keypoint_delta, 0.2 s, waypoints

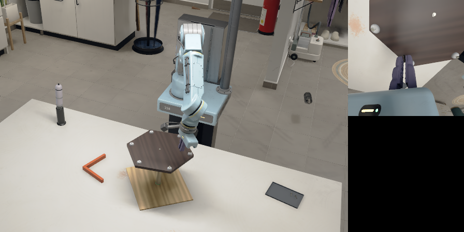R 88 1010 1293, -19 98 0, -34 -6 94, 6. Base. Camera 1266, 3 56 83, 100 -6 0

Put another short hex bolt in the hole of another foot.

R444499484513502513519502503 B500500500
